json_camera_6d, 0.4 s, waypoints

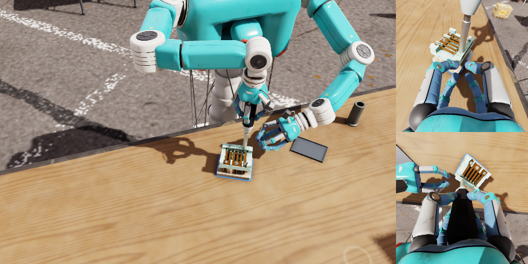R 154 -49 1028, 1 70 71, -93 -25 26, 27, tips 0 -20 123, 21 0 123, 0 20 122, -19 0 122. L 211 32 1137, -88 45 17, -48 -86 -18, 20, tips 0 17 123, 17 0 123, 0 -17 123, -17 0 123. Base. Camera 922, 1 -69 -72
{"right": {"position": [0.154, -0.049, 1.028], "rotation": [-0.362, 0.667, -0.651, -0.932, -0.255, 0.257], "gripper": 0.027, "thumb": [0.000, -0.020, 0.123], "index": [0.021, 0.000, 0.123], "middle": [0.000, 0.020, 0.122], "ring": [-0.019, 0.000, 0.122]}, "left": {"position": [0.211, 0.032, 1.137], "rotation": [-0.063, 0.238, -0.969, -0.480, -0.859, -0.180], "gripper": 0.020, "thumb": [0.000, 0.017, 0.123], "index": [0.017, 0.000, 0.123], "middle": [0.000, -0.017, 0.123], "ring": [-0.017, 0.000, 0.123]}, "base": [0.000, 0.000, 0.000]}

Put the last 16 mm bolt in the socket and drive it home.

{"right": {"position": [0.153, -0.045, 1.031], "rotation": [-0.363, 0.668, -0.650, -0.932, -0.258, 0.255], "gripper": 0.012, "thumb": [0.001, 0.002, 0.110], "index": [-0.012, 0.003, 0.101], "middle": [0.004, -0.012, 0.101], "ring": [0.012, 0.003, 0.101]}, "left": {"position": [0.211, 0.032, 1.137], "rotation": [-0.064, 0.239, -0.969, -0.480, -0.859, -0.180], "gripper": 0.020, "thumb": [0.000, 0.017, 0.124], "index": [0.018, 0.000, 0.123], "middle": [0.000, -0.017, 0.123], "ring": [-0.017, 0.000, 0.124]}, "base": [0.000, 0.000, 0.000]}
